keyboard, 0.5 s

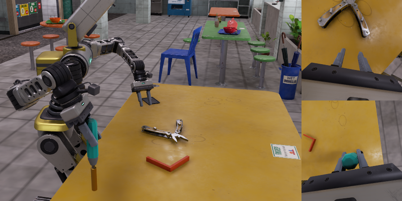R -153 439 894, 47 88 -4, -10 1 -99, 30. L -18 642 1739, 21 87 -45, -91 0 -42, 40. Base. Camera 747, 0 34 94, 100 -1 0

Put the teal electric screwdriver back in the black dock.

R> a4 f13 s29 e4 x10
